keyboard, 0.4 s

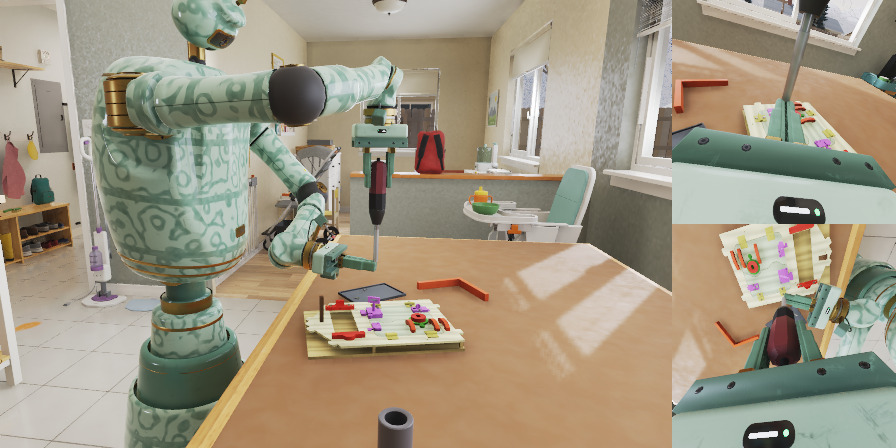R 90 102 941, -1 100 0, -99 -1 -12, 34. L 79 290 945, 95 8 -32, -32 -1 -95, 1. Base. Camera 410, 0 20 98, 100 0 0

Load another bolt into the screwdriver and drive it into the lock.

R> x10 L> f1 z15
